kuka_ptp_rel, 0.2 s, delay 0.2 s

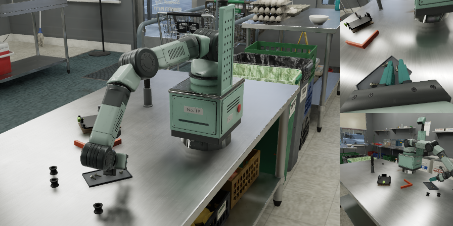R joints -73 85 19 54 -36 101 -7, 141 392 47, 22 -82 -53, -96 -26 0, 16. Camera -630 1469 713, 44 -83 -35, -88 -47 -2

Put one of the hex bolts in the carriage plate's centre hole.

; hold
